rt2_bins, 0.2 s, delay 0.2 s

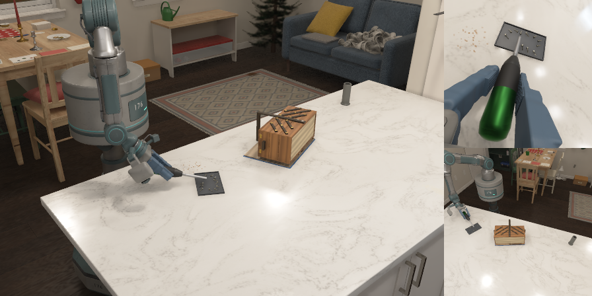R 441 -307 817, 58 32 -75, 49 -87 1, 36. Base. Camera 1124 -1556 1674, -31 83 -47, 94 35 -1

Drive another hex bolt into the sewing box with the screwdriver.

0 135 132 124 128 128 128 255 128 128 128
